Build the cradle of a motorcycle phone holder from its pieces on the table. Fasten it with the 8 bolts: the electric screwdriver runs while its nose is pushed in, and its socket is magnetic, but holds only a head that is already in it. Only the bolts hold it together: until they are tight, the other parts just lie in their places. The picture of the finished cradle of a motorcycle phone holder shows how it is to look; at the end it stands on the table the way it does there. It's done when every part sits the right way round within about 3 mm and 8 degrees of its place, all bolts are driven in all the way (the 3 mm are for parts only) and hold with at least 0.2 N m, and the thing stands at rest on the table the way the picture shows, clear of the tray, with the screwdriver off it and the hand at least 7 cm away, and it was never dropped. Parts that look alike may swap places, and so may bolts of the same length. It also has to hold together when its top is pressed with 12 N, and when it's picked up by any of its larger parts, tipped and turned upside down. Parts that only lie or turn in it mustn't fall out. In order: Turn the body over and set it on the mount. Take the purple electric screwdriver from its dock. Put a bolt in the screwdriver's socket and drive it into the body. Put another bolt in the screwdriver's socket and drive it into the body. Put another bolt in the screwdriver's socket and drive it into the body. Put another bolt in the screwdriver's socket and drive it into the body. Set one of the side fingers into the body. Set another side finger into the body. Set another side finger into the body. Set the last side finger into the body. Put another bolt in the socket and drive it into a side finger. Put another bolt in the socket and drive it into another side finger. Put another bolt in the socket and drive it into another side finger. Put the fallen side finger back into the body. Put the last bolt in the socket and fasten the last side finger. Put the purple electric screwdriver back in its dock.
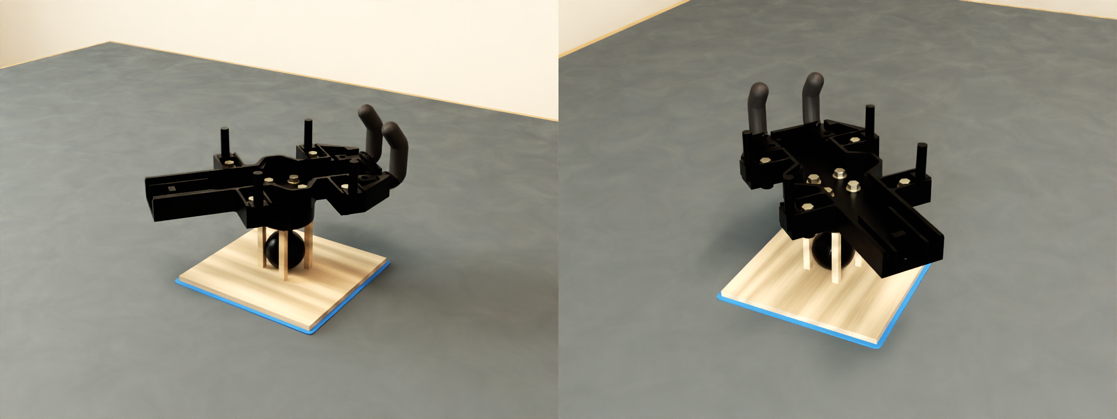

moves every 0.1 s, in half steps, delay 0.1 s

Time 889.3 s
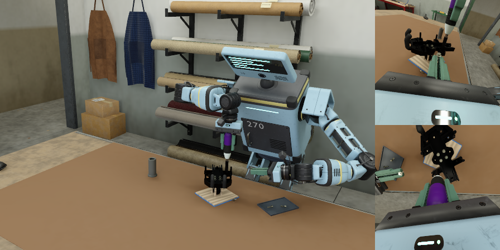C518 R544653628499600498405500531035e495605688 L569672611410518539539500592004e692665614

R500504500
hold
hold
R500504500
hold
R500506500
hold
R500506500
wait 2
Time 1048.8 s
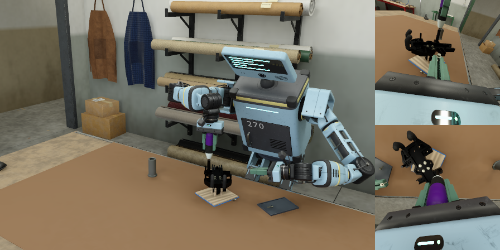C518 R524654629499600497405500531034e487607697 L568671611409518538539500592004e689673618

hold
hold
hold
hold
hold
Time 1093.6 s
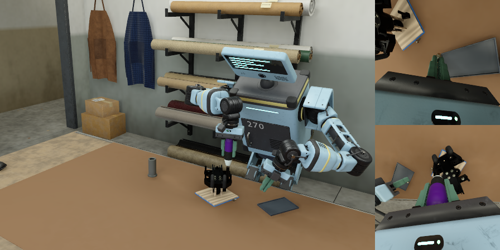C518 R543653608499600497405500531034e508605677 L579687599458589519589544492004e676655602

L485486514544444512500
L485484514548448514500
R500514500 L485484514550450513500e526514516
L483484514555454514500
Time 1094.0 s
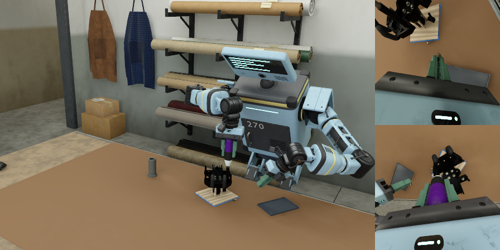C518 R543653608499600497405500531034e508606677 L576684603440576526577546544004e681659606

R500514500 L483480516557458516500
L484480518559462517500
L481476517560466519500
L480470519561474525500
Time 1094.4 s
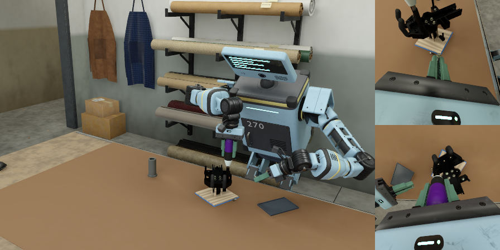C518 R543653608499600497405500531034e508605677 L572679606423555533553526581004e686664610

R500514500 L478466521558480530500
L482472519546488528500
L487478515531494526500
L492486508514498517500
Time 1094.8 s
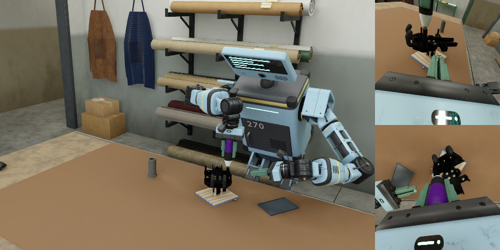C518 R543653608499600497405500531034e508606677 L568673610411524538540501592004e688672617

hold
hold
R500512500 L500502500
hold
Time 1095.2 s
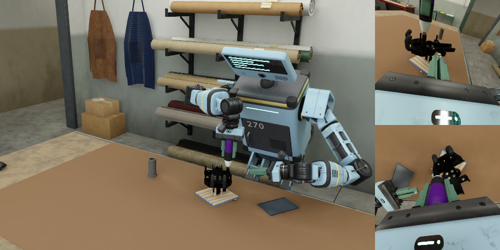C518 R543654608499600497405500531034e508606677 L568672611409518538539500592004e688675620

hold
hold
hold
hold
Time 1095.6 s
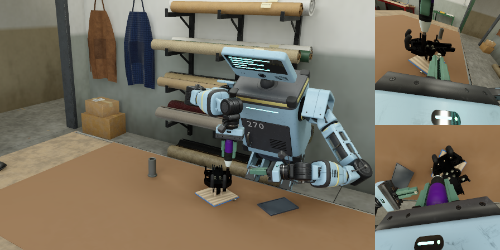C518 R543654608499600497405500531034e508606677 L568672611409518538539500592004e688675620

hold
hold
hold
R500510500
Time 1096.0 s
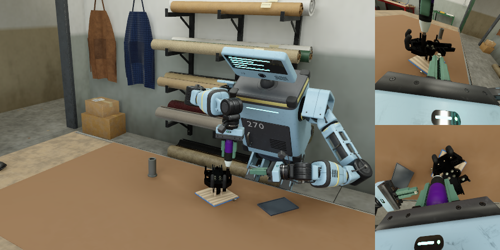C518 R543654608499600497405500531034e508606677 L568672611409518538539500592004e688675620

hold
hold
hold
hold
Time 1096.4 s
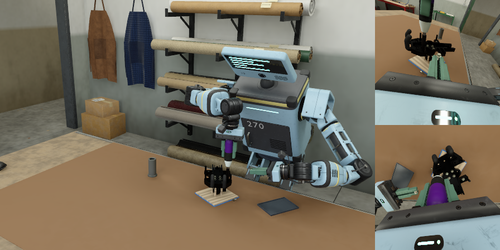C518 R543654608499600497405500530034e508606677 L568672611409518538539500592004e688675620

hold
hold
hold
hold
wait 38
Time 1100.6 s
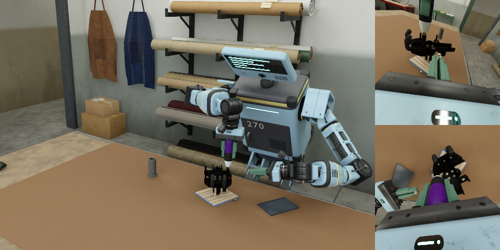C518 R543654608499600497405500531034e508606677 L568672611409518538539500592004e688675620

hold
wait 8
R500506500
R500496500
R500490500
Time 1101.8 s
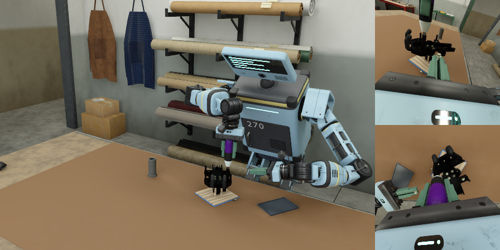C518 R543654608499600497405500531034e508606677 L568672611409518538539500592004e688675620

R500490500
R502478500
R502462500
R521456501
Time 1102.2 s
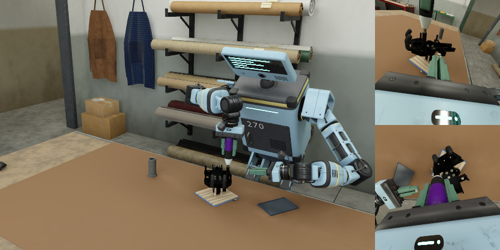C518 R543650608500600498405500531034e508605677 L568672611409518538539500592004e688675620

R554454502
R588452506
R606454513
R587462511
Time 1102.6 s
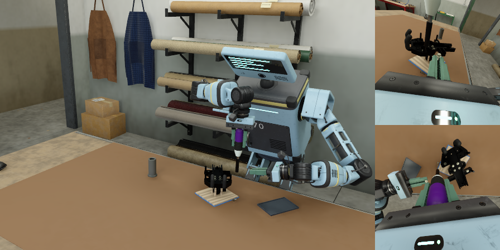C518 R556641609499600498405500531034e515599675 L568672611409518538539500592004e688675620

R563472506
R540482503
R518490500
hold
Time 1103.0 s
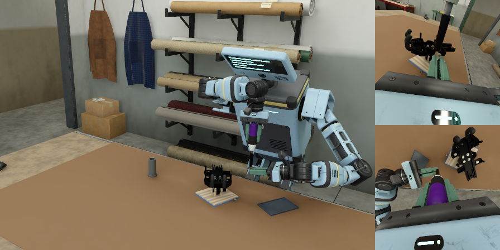C518 R568635610499600498405500531034e523596672 L568672611409518538539500592004e688675620

hold
hold
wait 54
R501500506
R503504512
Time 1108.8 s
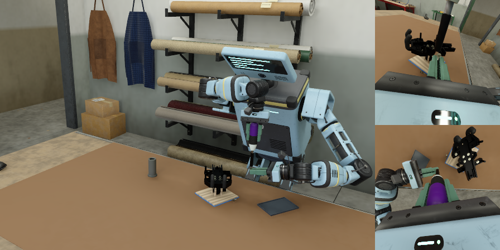C518 R568635610499600498405500531034e524596672 L568672611409518538539500592004e688675620

R502506510
R501506504
R500506500
R500504500
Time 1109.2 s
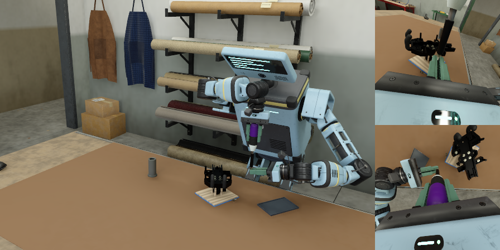C518 R569637611499600498405500530034e522596672 L568672611409518538539500592004e688675620

R500504500
R500504500 L500498500
R500506500
R500508500
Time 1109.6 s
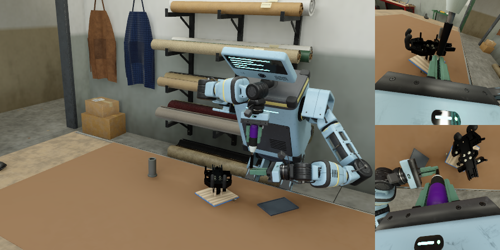C518 R568638611499600498405500531034e522597672 L568672611410519538539500592004e688675620

R500510500
R500510500
R500510500
hold
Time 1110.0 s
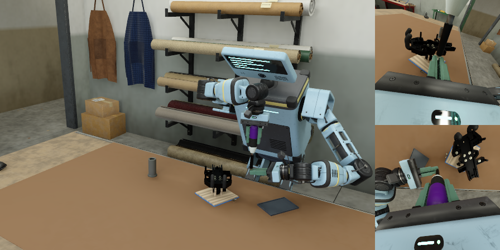C518 R568639611500600498405500531034e522597672 L568672611410519538539500592004e688675620

hold
hold
hold
hold
hold
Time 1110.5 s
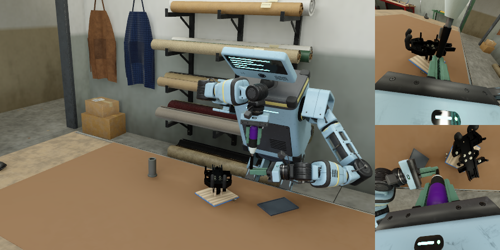C518 R568640611500600498405500531034e522598672 L568672611409519538539500592003e688675620

hold
hold
hold
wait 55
R502502500 L500498500500500502515
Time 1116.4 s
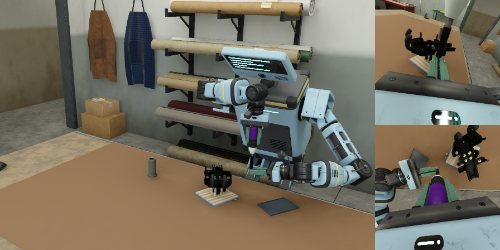C518 R568640611500600498405500531034e522598672 L568672611409518538539500592003e688675620

R502498500
R500496502
L500502502
L504502499
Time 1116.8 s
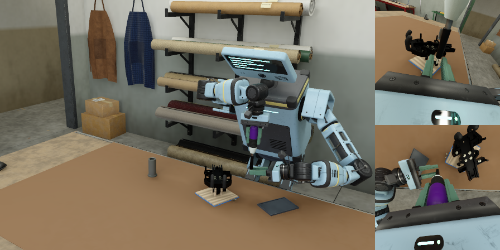C518 R568639611499600498405500531034e522598672 L568671611409518538539500592018e688675620

L519500494
R498494500 L536496488501500498540
R485484499 L545494492502500500540
R465478500 L548494495500500500540
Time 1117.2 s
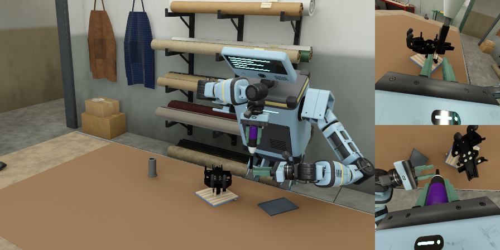C518 R568639611499600498405500530034e521597672 L573671609409518538539500592031e691674620

R432484499 L543494500500500500540
R407494497 L531494503500500500528
R397502497 L515498503
R397504497
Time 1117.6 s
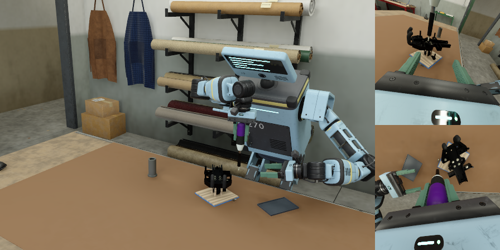C518 R552636611500600498405500531034e514597676 L581670609409518538539500592080e699671623

R399504497 L500500500
R405506497
R416516499
R432524499
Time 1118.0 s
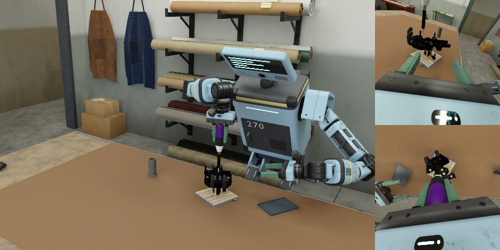C518 R531638610500600498405500531034e505600681 L581670609409518538539500592080e699671623

R459532499e482512510
R483532498
R496524499
R500514500
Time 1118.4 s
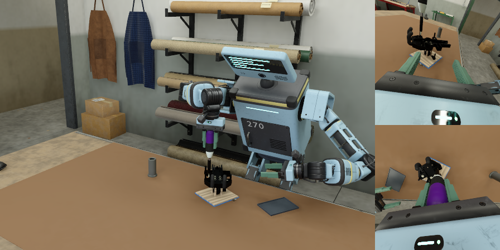C518 R523645610500600498405500530034e500603683 L581670609409518538539500592080e699671623

R500508500
R500506500
hold
hold
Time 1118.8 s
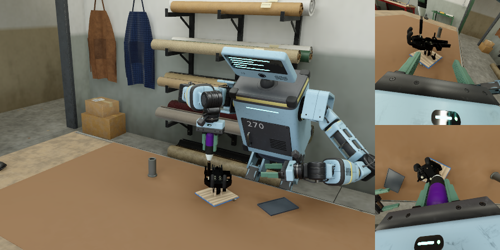C518 R523648610499600498405500531034e500604683 L581670609409518538539500592080e699671623

hold
hold
hold
hold
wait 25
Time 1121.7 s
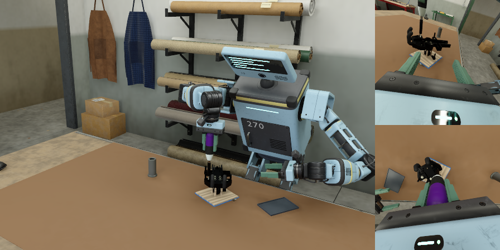C518 R523647610499600498405500531034e500604683 L581670609409518538539500592080e699671623

hold
hold
hold
hold
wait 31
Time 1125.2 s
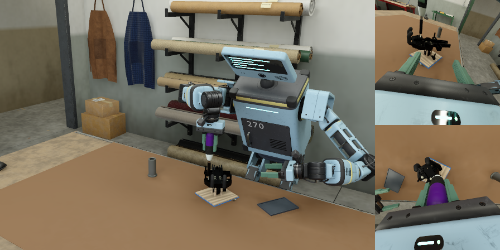C518 R523647610499600498405500531034e500604683 L581670609409518538539500592080e699671623

hold
hold
hold
hold
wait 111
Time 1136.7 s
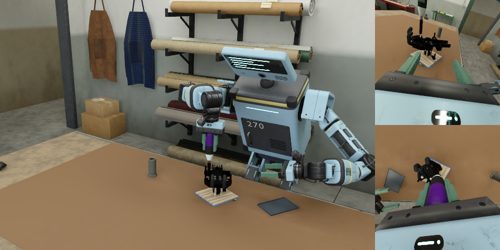C518 R523647610499600498405500531034e500604683 L581670609409518538539500592080e699671623

hold
hold
hold
hold
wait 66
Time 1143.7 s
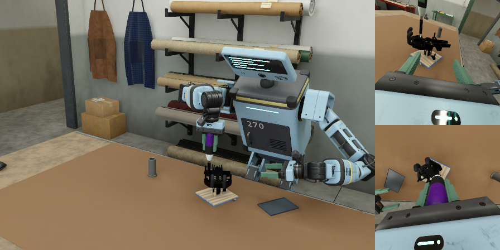C518 R523647610499600498405500531034e500604683 L581670609409518538539500592080e699671623

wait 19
R502500501
R502502501
R502508500
R500508500
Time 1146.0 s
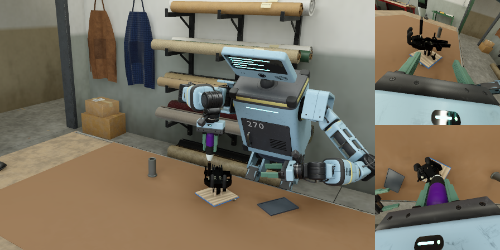C518 R523648610499600498405500531034e500605684 L581670609409518538539500592080e699671623

hold
hold
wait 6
R500500502
R500504502
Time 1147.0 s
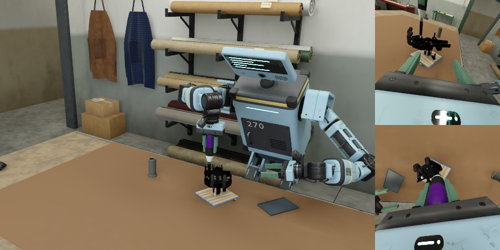C518 R523649610499600498405500531034e500605684 L581670609409518538539500592080e699671623

R500508500
R500508500
R500508500
R500510500
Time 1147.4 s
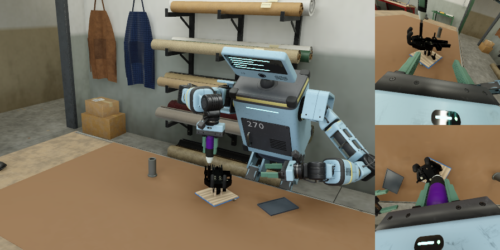C518 R523651610500600498405500531034e499606684 L581670609409518538539500592080e699671623

R498510500
R498516500
hold
R500512500
